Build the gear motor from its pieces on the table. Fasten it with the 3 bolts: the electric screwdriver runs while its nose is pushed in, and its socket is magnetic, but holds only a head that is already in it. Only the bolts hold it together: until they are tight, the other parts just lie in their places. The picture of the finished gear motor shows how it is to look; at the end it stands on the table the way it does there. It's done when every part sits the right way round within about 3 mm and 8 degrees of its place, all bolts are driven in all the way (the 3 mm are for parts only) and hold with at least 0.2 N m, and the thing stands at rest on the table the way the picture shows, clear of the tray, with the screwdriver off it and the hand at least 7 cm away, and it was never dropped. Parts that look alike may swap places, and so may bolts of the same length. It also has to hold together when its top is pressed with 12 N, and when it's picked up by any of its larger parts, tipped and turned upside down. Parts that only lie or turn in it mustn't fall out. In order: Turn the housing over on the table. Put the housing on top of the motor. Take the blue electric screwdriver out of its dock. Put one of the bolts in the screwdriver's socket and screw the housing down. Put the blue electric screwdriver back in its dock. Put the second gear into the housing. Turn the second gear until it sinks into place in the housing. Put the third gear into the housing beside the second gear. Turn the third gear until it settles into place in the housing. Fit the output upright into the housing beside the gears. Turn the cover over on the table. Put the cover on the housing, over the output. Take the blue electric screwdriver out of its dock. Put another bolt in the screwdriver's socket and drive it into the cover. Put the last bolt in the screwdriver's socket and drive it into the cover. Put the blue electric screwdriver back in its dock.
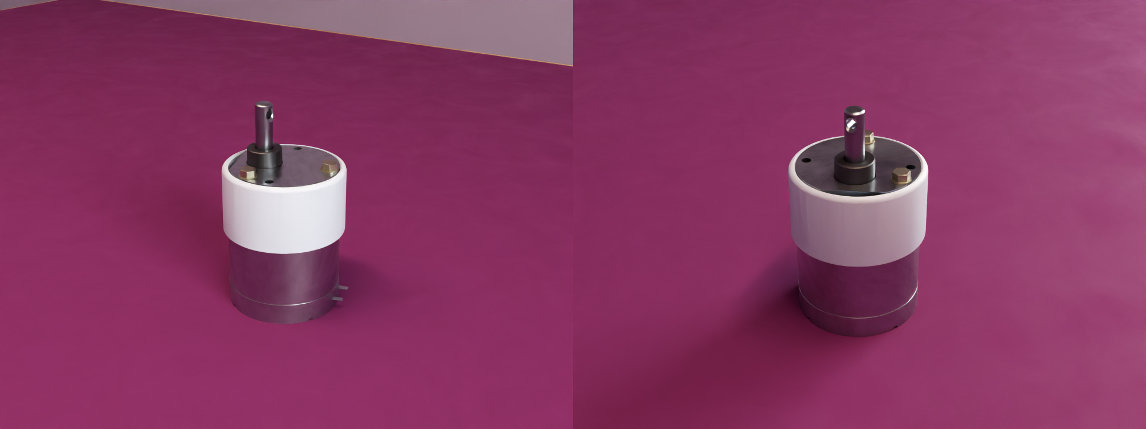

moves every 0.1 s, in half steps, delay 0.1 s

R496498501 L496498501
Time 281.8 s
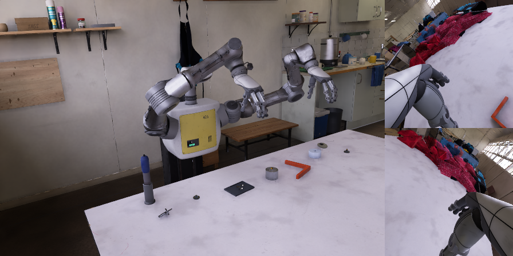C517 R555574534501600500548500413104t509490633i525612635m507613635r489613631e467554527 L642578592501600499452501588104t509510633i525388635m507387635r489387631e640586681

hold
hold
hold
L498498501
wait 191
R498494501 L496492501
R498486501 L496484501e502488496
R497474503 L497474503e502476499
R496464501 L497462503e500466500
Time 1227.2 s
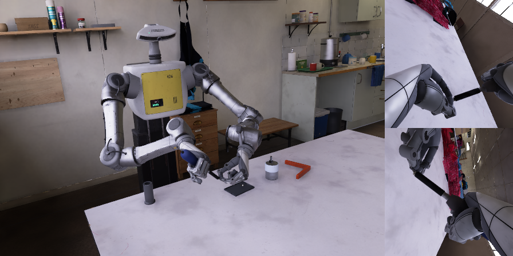C517 R493618473474573437585485449000t522564615i522542572m506541572r490534569e410617546 L517627499411538475461467586000t519455622i521443623m507451568r489453561e567607622

R493496513518522513500i501505489 Lt504493497
R492496512517522515500 Lt504493497
R493494513517522515500 Lt504493497
R493494513517522515500 Lt504493497
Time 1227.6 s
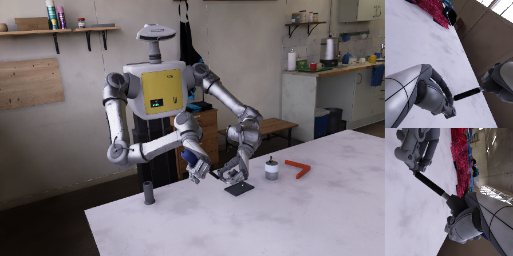C517 R491618475459577451577500436000t522564615i522542572m506541572r490534569e419614545 L517627499411538475461467586000t519455622i521443623m507451568r489453561e567607622

R494494515516520513500 Lt504493497
R494494512513516510500 Lt504493497
R498498510509510505500 Lt504493497
Rm499508490 Lt504493497
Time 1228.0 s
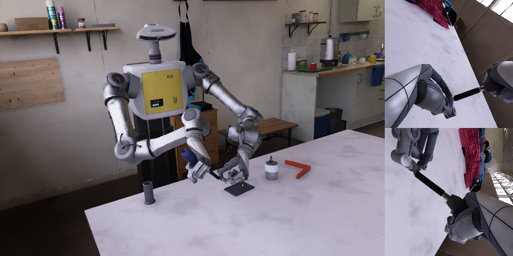C517 R489618478446577466566514427000t522564615i522542572m506541572r490534569e427610544 L517627499411538475461467586000t519455622i521443623m507451568r489453561e568607622

Lt504493497i500508496
Lt504493497
Lt504493497
Lt504493497i501507496
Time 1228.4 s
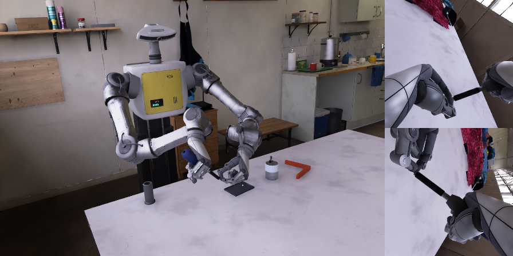C517 R489618479445577468565516426000t522564615i522542572m505541572r490534569e428610544 L517627499411538475461467586000t519455622i520443623m507451568r489453561e568607622

Rm500508490 Lt504493497
Lt504493497
Lt504493497
Lt504493497
Lt504493497
Lt504493497
Lt504493497
Rm501508489 Lt504493497
Lt504493497
Lt504493497
Lt504493497
Lt504493497
Lt504493497
Rm500508489 Lt504493497
Lt504493497
Lt504493497
Ri500505489 Lt504493497
Lt504493497
Lt504493497
Lt504493497
Rr500512488 Lt504493497
Lt504493497
Lt504493497
Lt504493497
Rm499508489 Lt504493497
Rr499512488 L496498501t502496499i501504498
Lt500499500i500501500
Lt500501500i500499500
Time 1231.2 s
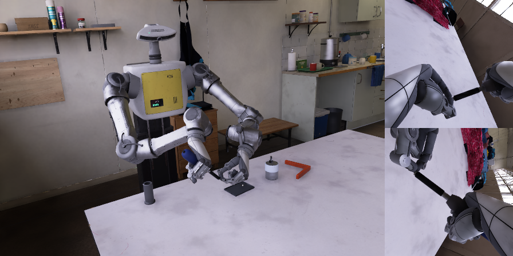C517 R489618479445577468565516426000t522564616i522542572m506541572r491535569e428610544 L517627499411538475461467586000t519455622i520443623m507451568r489453561e568607622

Rm500508489r498511488
Lt500502500i500498500
Lt500502500i500498500
Lt499506500i499495500m500500501r500500501
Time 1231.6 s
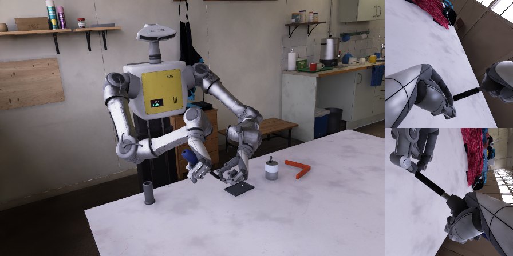C517 R489618479445577468565516426000t522564616i522542572m506541572r490534569e428610544 L517627499411538475461467586000t519456622i520442623m507451568r489453561e567607622

Lt499508500i499493500m500501505r500502505
Li499494501m500502508r500501506
Lm500502508r500501506
Li500498501m499500506r500501505
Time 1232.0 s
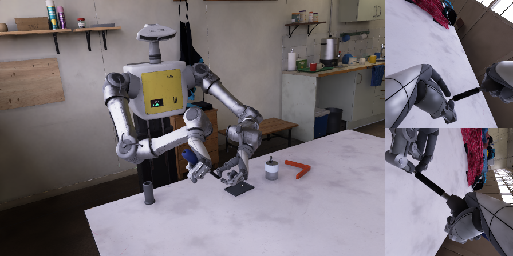C517 R489618479445577468565516426000t522564616i522542572m506541572r490534569e428610544 L517627499411538475461467586004t517464622i519435623m507453572r489455565e567607622

Lm499500505r500502504
L501500504t500501500m500500502r500501503
R498496501499500498500r499512488 L503504507m500500502
Rm501508489 L509510511r500500501
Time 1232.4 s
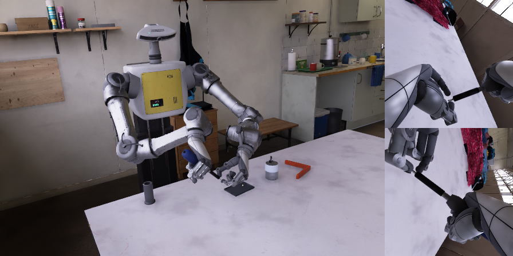C517 R489618479445577468565516426000t522564616i522542572m506541572r490534569e428610544 L517627499411538475461467586005t517465622i519433624m507453579r489456570e567607622

Ri501505489 L513516516
L515518516
L513516513
Rm500508489 L508510509
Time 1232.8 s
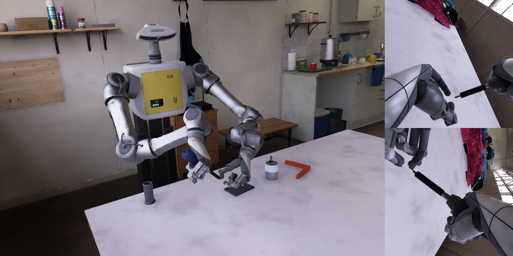C517 R489618479445577468565515426000t522564615i522542572m506541572r490534569e428610544 L520630502411538475461467586006t517465622i519433624m507453580r489456571e568608625

hold
hold
hold
hold
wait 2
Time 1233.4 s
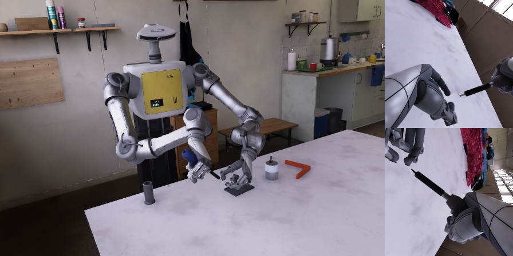C517 R489618479445577468565515426000t522564615i522542572m506541572r490534569e428610544 L521632502411538475461467586006t517465622i519433624m507453580r489456571e569609626

hold
Rm499508489
hold
hold
hold
hold
Rm500508489
hold
hold
hold
hold
Ri500505490r499512488
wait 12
Rm501508489
hold
hold
Rm500508489
hold
hold
Ri501505489
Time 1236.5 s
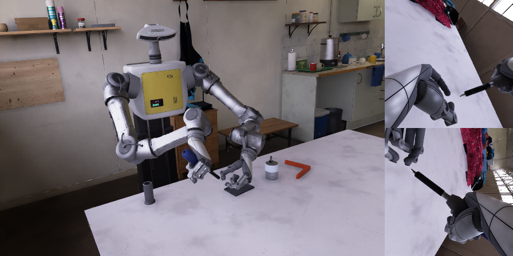C517 R489618479445577468565515426000t522564615i522542572m506541572r490534569e428610544 L521632502411538475461467586006t517465622i519433624m507453580r489456571e569609626

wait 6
Rm499508489
hold
hold
Ri500505489
hold
hold
R499496506500498500500m500508489 L499496506502500499500
R503494510497494503500 L504494512502502496500
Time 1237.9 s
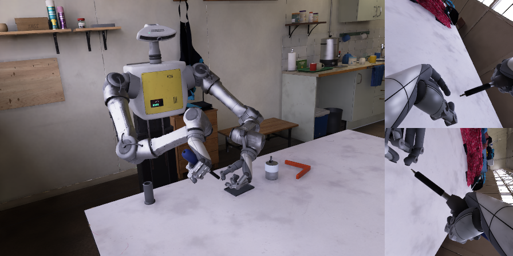C517 R489618479445577468565515426000t522564616i522542572m506541572r490534569e428610544 L521632502411538475461467586006t517465622i519433624m507453580r489456571e569609626

R508490517491486508500 L516490523502504490500
R517484527483476514500 L531484539503510485500
R523480538477466519500 L544478555504514479500
R528478547471458521500 L556472570503518472500
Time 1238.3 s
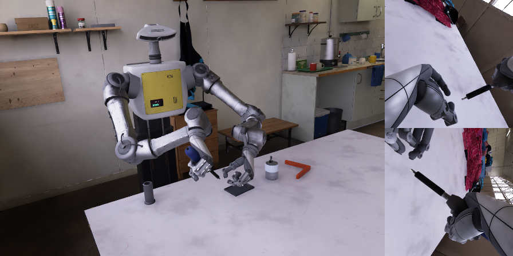C517 R491617481444571457571515431000t522564615i522542572m506541572r490534569e426611545 L524631507413544479462467586006t517466622i519433624m507453580r489456571e573606629

R526478551465454523500 L563472578505518468500
R524478552461450521500e452500488 L562472581506520467500
R524478550458450518500 L558472579504520466500
R523478548457450514500 L557470577502522468500
